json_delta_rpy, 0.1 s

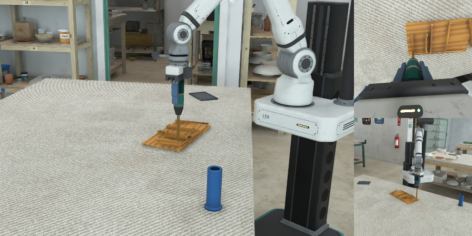R 500 -189 943, 1 0 -100, -93 -37 -1, 35. Base. Camera 1557 851 1335, -68 -67 -30, -71 71 1

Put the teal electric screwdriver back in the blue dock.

{"arm": {"grip": 0.23}}
